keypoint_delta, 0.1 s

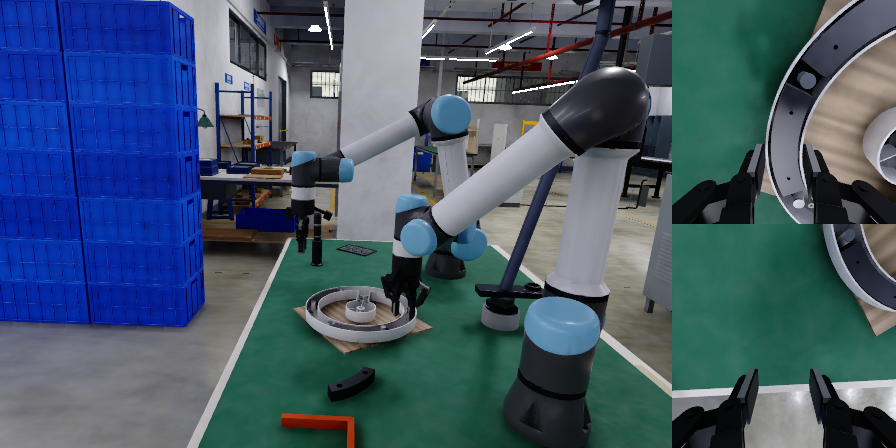R -97 389 1357, 0 100 -4, -5 -4 -100, 46. L 190 466 1050, -1 100 0, -80 0 61, 34. Camera 542, 1 23 97, 100 -3 0

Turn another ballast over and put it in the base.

R519495475502506471491491473 L488487475495499495503499506
